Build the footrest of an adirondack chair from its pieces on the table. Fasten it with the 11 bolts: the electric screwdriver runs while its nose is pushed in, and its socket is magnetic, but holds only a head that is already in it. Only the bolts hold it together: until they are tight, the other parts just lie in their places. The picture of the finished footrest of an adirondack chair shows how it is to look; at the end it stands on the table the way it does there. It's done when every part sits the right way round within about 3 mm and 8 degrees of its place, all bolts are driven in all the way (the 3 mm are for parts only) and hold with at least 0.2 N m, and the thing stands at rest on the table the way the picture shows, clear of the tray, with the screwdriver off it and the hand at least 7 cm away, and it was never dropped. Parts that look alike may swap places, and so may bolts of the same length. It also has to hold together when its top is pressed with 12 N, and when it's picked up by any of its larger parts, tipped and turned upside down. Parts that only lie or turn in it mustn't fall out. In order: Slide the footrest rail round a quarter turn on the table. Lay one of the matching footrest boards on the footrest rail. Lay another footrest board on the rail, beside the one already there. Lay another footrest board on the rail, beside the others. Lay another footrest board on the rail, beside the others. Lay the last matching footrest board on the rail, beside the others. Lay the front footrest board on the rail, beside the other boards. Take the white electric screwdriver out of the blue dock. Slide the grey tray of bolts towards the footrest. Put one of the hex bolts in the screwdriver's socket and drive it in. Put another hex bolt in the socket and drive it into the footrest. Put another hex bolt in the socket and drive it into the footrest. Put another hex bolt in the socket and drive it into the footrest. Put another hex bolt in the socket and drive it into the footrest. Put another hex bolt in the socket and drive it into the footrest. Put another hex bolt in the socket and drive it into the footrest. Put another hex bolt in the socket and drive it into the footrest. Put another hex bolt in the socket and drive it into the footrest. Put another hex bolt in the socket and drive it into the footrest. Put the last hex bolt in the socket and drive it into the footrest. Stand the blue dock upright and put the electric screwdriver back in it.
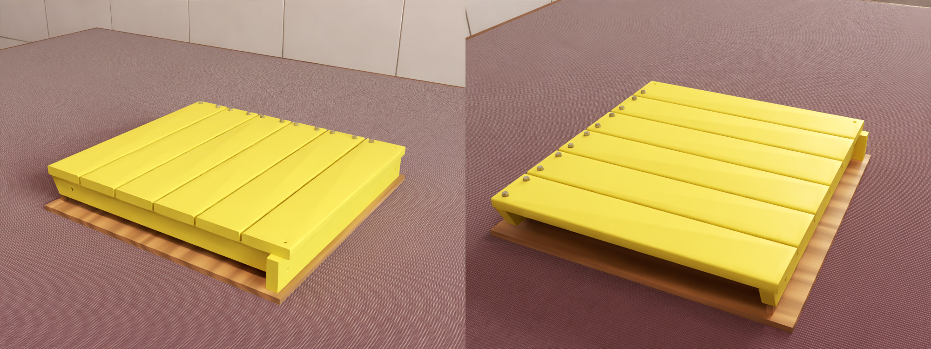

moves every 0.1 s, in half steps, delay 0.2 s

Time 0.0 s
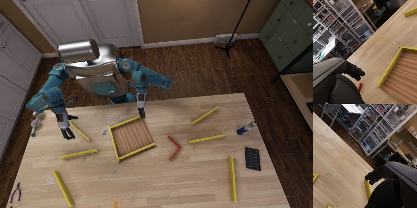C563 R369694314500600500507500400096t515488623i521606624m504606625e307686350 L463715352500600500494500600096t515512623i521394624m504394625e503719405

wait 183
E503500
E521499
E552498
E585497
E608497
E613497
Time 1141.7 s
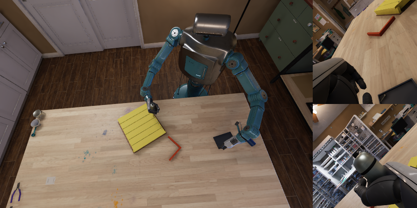C563 R493740356589502454454503411000t535564603i520537568m505537568e483744468 L606774300495600497585506552003t518466606i518439608m506457574e663731375

hold
hold
hold
R498512502
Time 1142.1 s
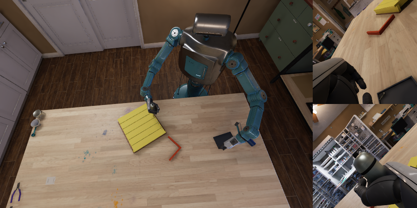C563 R493740356589502454454503411000t535564603i520537568m505537568e483744468 L606775300495600497585506552003t518466606i518439608m506457574e663732375

Rm501510490
hold
hold
R500510500
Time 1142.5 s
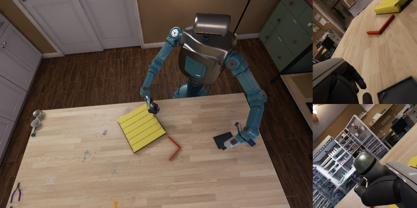C563 R493740356589502454454503411000t535564603i520537568m506537568e483744468 L606775300495600497585506552003t518466606i518439608m506457574e663732375

Ri500508490
R500512500
hold
Rm499509490
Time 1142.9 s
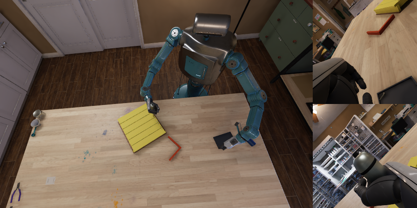C563 R493740356589502454454503411000t535564603i520537568m506537568e483744468 L606775300495600497585506552003t518466606i518439608m506457574e663732375

hold
R498510500i501508490
R498510500500500498500
R498512500
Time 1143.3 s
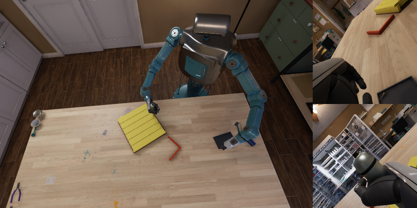C563 R493740356589502455454503411000t535564603i519537568m505537567e483744468 L606775300495600497585506552003t518466606i518439608m506457574e663732375

hold
Ri502508489
hold
hold
Rm500510490
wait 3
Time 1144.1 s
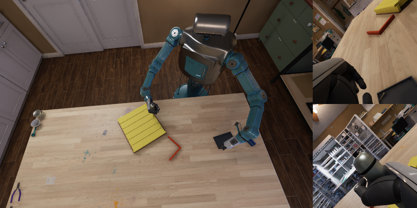C563 R493740356589503455455503411000t535564603i520537568m506537568e483744468 L606775300495600497585506552003t518466606i518439608m506457574e663732375

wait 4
Ri501508490
hold
hold
Rm501509490
hold
hold
hold
Ri500508489
Rm499509490
hold
hold
Ri501508489
hold
R498512502
hold
R498512500
hold
hold
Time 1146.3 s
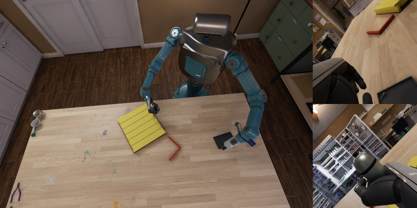C563 R493740356589503455455503411000t535564603i520537568m505537567e483744468 L606775300495600497585506552003t518466606i518439608m506457574e663732375

hold
Ri502508489
L498504498500502500500
L496510499
L492520500500504500500
L488530500500504500500
L486536501500504498500
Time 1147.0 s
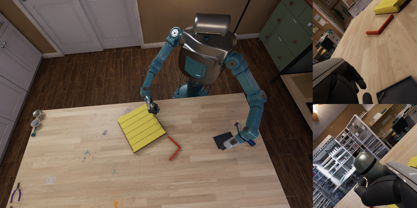C563 R493740356589503455455503411000t535564603i520537568m505537567e483744468 L605777300495600497586506551003t518466606i518439608m506457574e662733375

Ri501508489 L488538500500504498500
L492536500500504500500
L496530499
L498520500
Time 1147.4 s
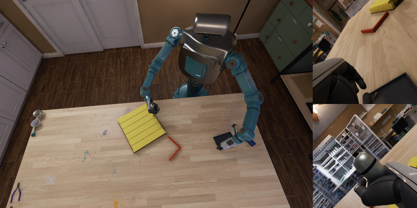C563 R493740356589503455455503411000t535564603i520537568m505537567e483744468 L603786300495600497588505548003t518466606i518439608m506457574e659736375

L500512500
L500508500
L498504498
hold
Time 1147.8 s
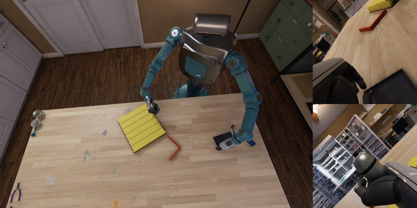C563 R493740356589503455455503411000t535564603i520537568m505537567e483744468 L603788300495600497588506548003t518466606i518439608m506457574e658737375

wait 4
Ri500508489
hold
L500504500
Rm501509490 L500506498
L500510498
Ri501508489 L500510498
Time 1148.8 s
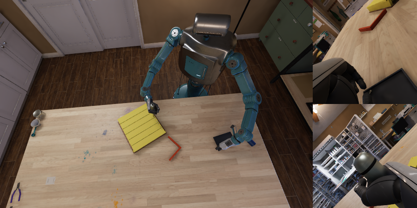C563 R493740356589503455455503411000t535564603i519537568m505537567e483744468 L603788300495600497588505548003t518466606i518439608m506457574e657738375

L500512500
L500512500
Rm500509490 L500512502
L503516504i500500501
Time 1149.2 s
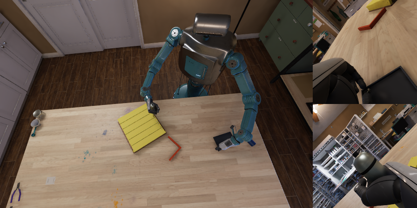C563 R493740356589503455455503411000t535564603i520537568m506537568e483744468 L603790300495600497587506548003t518466606i518440607m506457574e657738375

L503520504i500500502
Rm499509490 L500500500
Ri502508489 Li499500503
L500502500
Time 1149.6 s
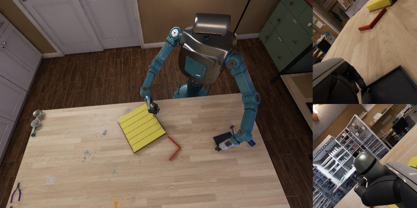C563 R493740356589503455455503411000t535564603i520537568m506537568e483744468 L602790300494600496587507548003t518466606i519440606m506456574e657738375

Li499499502
hold
L500506500500500500500
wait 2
Ri501508489
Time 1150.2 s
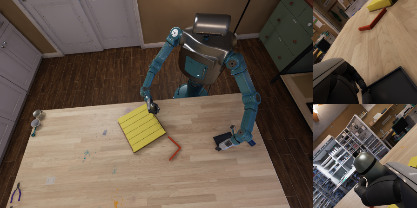C563 R493740356589503455455503411000t535564603i520537568m505537567e483744468 L602790300495600497587506548002t518466606i518441608m506456574e657738375

Li500500501
L502506502t500499500i500502500
Lt500497498i500504498m500500498
L500508502t501495498i501505498m500500497
L500508500m500500497
Lm500500497
L500508500i500502500m500500497
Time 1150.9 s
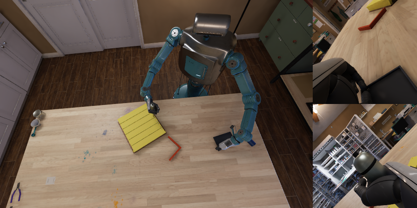C563 R493740356589503455455503411000t535564603i520537568m505537567e483744468 L603790300495600497587506548000t518462605i519445606m506457571e657738375

Lt500499500m500500497
Lt500498500i500502500m500500497
L500502498500500500500m500500497
Ri500508489m500509490 Lm500500497
Lt500498500m500500497
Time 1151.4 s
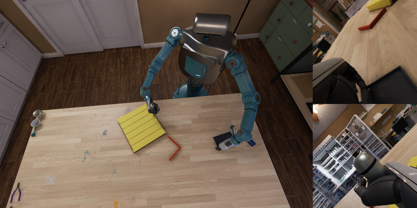C563 R493740356589503455455503411000t535564603i520537568m505537567e483744468 L602790300494600497587506548000t519460604i519447605m506456567e657739375

L500502500m500499498
Lm500499498
Lt499504502i499496502m500500510
Lm500501511
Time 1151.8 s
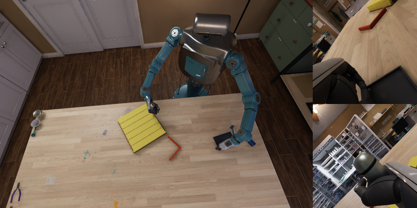C563 R493740356589503455455503411000t535564603i519537568m505537567e483744468 L602790300494600496587507548000t518459604i519447606m506456564e657739375

Ri501507489 Li499497502
Li500498502m500500502
L502506502m500500501
L508506507
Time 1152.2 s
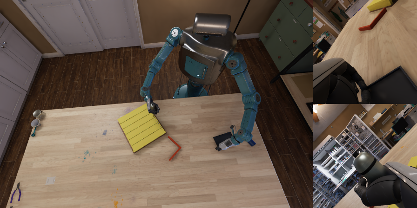C563 R493740356589503455455503411000t535564603i520537568m505537567e483744468 L602790300494600496587507548000t518462605i519444607m507457574e657738375

L511508512502500498500t500501501i499499501
Ri502508489 L515508515i499499501
L515510515
L513506514t500499500i500500501
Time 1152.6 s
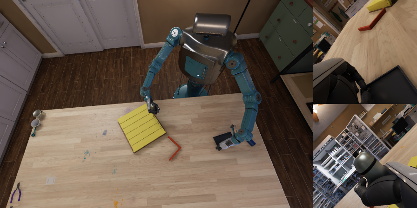C563 R493740356589503455455503411000t535564603i520537568m505537567e483744468 L604790302495600497587506548000t518463607i518443608m507457574e660738377

L510506510
hold
hold
Ri501508489 L500508500i500502500
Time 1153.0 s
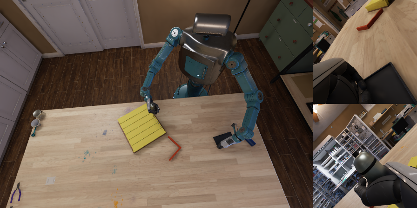C563 R493740356589503455455503411000t535564603i520537568m505537567e483744468 L607790304495600497587506548000t518462606i518443608m507457574e662738379

Lt500496500i501505500
Li501505500
L500510500t500500499i500501499
R498514500 Lt501498498i500502498m500500498
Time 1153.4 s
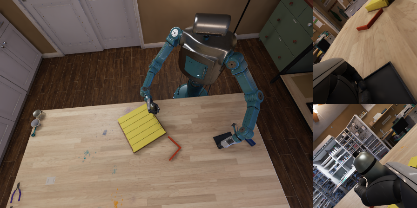C563 R493740356589503455455503411000t535564603i520537568m505537567e483744468 L607790304495600497587506548000t518461606i519445608m507457574e662738379

Lt501497497i500503497m500500497
Lm500500497
Lt501498499i501503499m500500497
Lm500500497
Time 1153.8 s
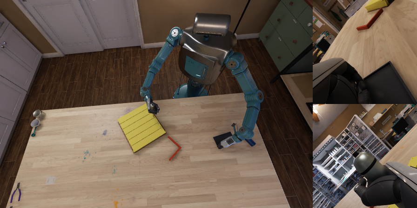C563 R493740356589503455455503411000t535564603i520537568m505537567e483744468 L607791304495600497587506548000t518461605i519445607m507457572e662738379

L500508502m500500497
Ri500508489 L500510502m500500497
Lm500500497
Lm500500497
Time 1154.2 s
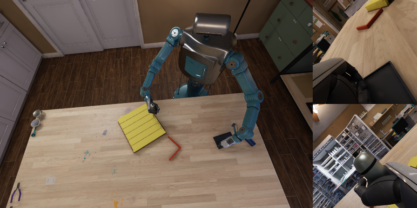C563 R493740356589503455455503411000t535564603i520537568m505537567e483744468 L607791304495600496587506548000t518461605i519445607m507457568e662738379

hold
Ri501508489 Lm500499498
hold
Rm501510490
hold
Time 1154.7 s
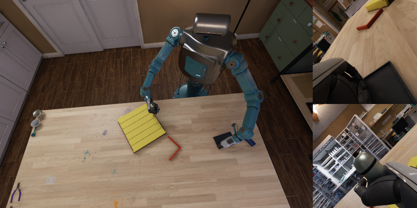C563 R493740356589503455455503411000t535564603i520537568m506537567e483744468 L607791304495600496587506548000t518461605i519445607m507456564e662738379

Le491516506
hold
Rm500509490
Li500502500
R498512500m499509490 Lt500499500i500501500
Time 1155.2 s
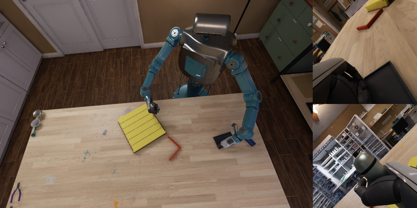C563 R493740356589503455455503411000t535564603i520537568m506537567e483744468 L607791304495600496587506548000t518461605i519445607m507456564e661740379

Lt500501500i500499500
hold
Ri502508489 Li500499500
L500508498
L501508496t500501501
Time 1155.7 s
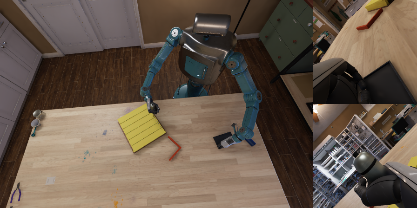C563 R493740356589503455455503411000t535564603i520537568m505537567e483744468 L607791304495600497587506548000t518461604i519444606m507456564e661740379

L503508493i500499501
L504508491t500502501
Ri501508489
Lt499503502i498498502m500501509
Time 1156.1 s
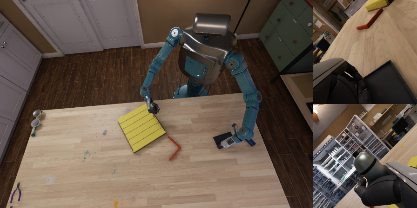C563 R493740356589503455455503411000t535564603i520537568m505537567e483744468 L607791303495600497587506548000t518461604i520444606m507456564e661740379

Lt499500501i499500501
Lt500498500i500502500m500500504
Lt500497500m500500497
Lm500500497
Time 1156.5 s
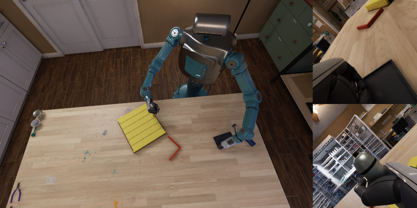C563 R493740356589503455455503411000t535564603i520537568m505537567e483744468 L607791303495600497587506548000t518462604i519444606m507457572e660740379

Li500502500m500500497
Lm500500497
Lt500498500m500500497
L502510500m500500497
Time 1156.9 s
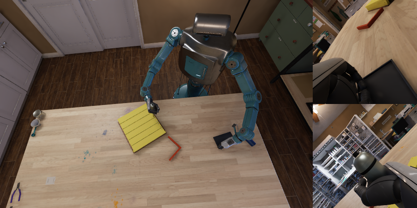C563 R493740356589503455455503411000t535564603i520537568m505537567e483744468 L607791303495600497587506548000t518461604i519444606m507457567e660740379

Lm500500497
Lm500499498
hold
Lm500499499
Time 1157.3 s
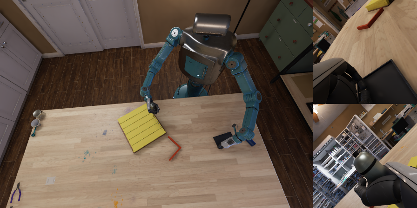C563 R493740356589503455455503411000t535564603i520537568m505537567e483744468 L607791303495600497587506548000t518460604i519444606m507456563e660740379

Ri500508490
Le493510504
hold
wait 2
Ri501508489 Li500503500
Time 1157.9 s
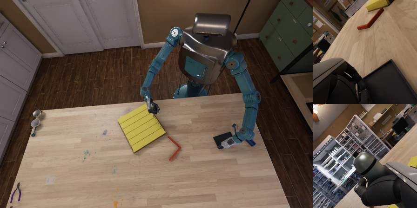C563 R493740356589502455455503411000t535564603i519537568m505537567e483744468 L607791303495600497587506548000t518460604i519444606m507455563e660741379

hold
hold
Lt500497499
hold
Ri502508489
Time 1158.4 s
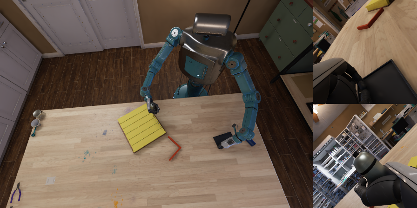C563 R493740356589502455455503411000t535564603i520537568m505537567e483744468 L607791303495600497587506548000t518460605i519445606m507455563e660741379

Rm501509490 L502508500
hold
hold
hold
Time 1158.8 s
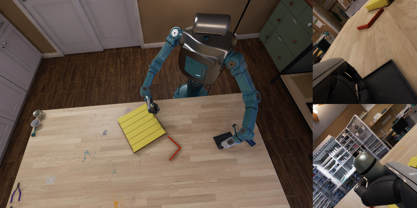C563 R493740356589503455455503411000t535564603i520537568m506537567e483744468 L607791303495600497587506548000t518460605i519445607m507455563e660741379

hold
Rm499509490
hold
Ri501508489
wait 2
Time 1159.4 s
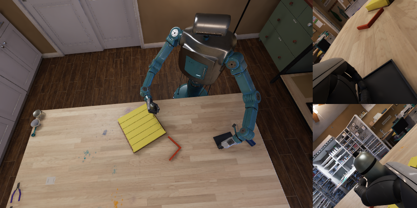C563 R493740356589503455455503411000t535564603i520537568m505537567e483744468 L607791303495600497587506548000t518460605i519445607m507455563e660741379

hold
hold
Ri500508489 Li500503499
hold
hold
hold
hold
hold
Ri501508489
hold
hold
hold
Ri502508489
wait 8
Ri501508489
R500508500502500498500
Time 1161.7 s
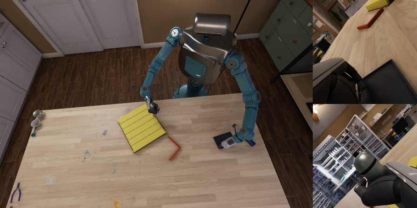C563 R493740356589503455455503411000t535564603i520537568m505537567e483744468 L607791303495600497587506548000t518460605i519445606m507455563e660741379

R500502500502500500500 L500504500
R500496500 L500496498
R498494500 L500490498
R498488500500500500500 L498476500
R500476500 L498462502
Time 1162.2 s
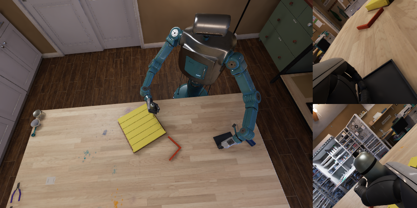C563 R493739356589504455455504411000t535564603i520537568m505537567e482744468 L607791303495600497587506548000t517460605i519445607m507455563e660740379

R505466505498498498500m501509490 L493454508506500501500
R513468512498494498500 L487454517515500503500i501504499
R520472518493488495500 L476458530523502503500
R530472526489482494500 L468464543532502506500
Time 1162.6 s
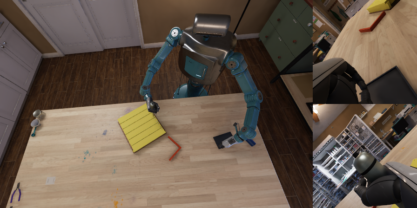C563 R494735357590502456456503410000t535564603i520537568m506537567e481743469 L606783304495600500587505549000t517460605i519445607m507455563e662737377

R540476533486478491500 L459474556542502506500t500496498
R547478539483474489500 L451482567551502508500i500503498
R552486544483470485500i501508490 L446488573553502509500
R555486550483468485500m500509490 L446492575555502509500
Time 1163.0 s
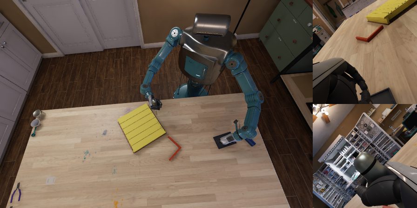C563 R502728364595492471470497405000t535564603i520537568m506537567e483746470 L597775317491595530588494547000t517461605i519445607m507455563e658736374

R558486551481468486500 L446492573555502509500
R557486549481468486500e524518499 L445490571555502507500t501497499i501503499
R557488549481468486500 L446492573555502507500
R557486549481468486500 L444492575555502509500
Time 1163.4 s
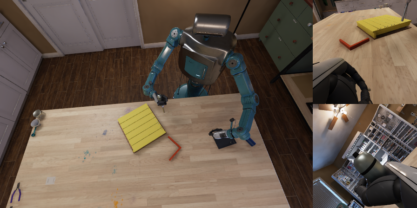C563 R512725374597480491488487402000t535564603i520538568m506537567e489751470 L587773332486579560589483542000t517459605i519446607m507455563e651739372

R557486549481468486500i501508489 L445494577555502509500t500496499
R559484549481468488500 L445494579555502509500
R559486547481468488500m499509490 L445496581555502509500i500504498
R558484545481470488500 L445496581555502509500t501497498
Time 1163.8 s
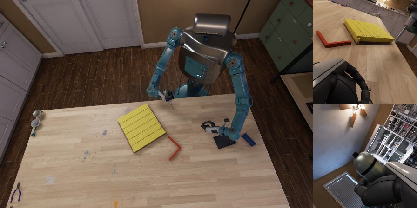C563 R524722385594470516508474404000t535564603i520537568m506537567e496755469 L575770349484548586591474532000t517459605i520446607m507455563e643746375

R555488540483472487500 L445494579555502507500
R552494534485476489500e528506488 L447494577553502507500
R544504524490482492500 L453494567546502507500
R535510513493486495500 L461496559540500506500
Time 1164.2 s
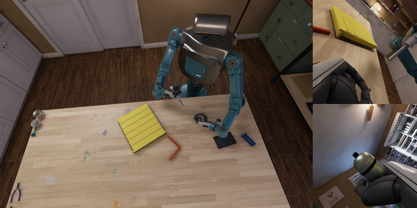C563 R536719395585464539524460411000t535564603i520537568m505537567e503757467 L564767366484510598593469519000t517459606i519446607m507455563e636755382

R527514504493492497500m501509490 L471498545529500504500
R520516498e506496491 L480500531519500504500
R511514496 L489500517511500502500
R507510496e491494496
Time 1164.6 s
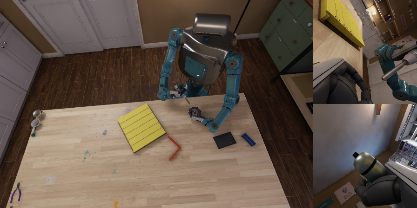C563 R543722398580463548529455416000t535564603i520537568m506537567e507758465 L556765378484483597595469510000t517459606i519446607m507455563e632760388

hold
R502500500498500502500
hold
R500500500
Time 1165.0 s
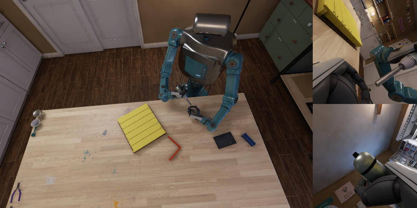C563 R544723397580463548529455416000t535564603i520537568m506537567e506757465 L555765379484481597595469509000t517459606i519446607m507455563e632760389

hold
hold
hold
hold
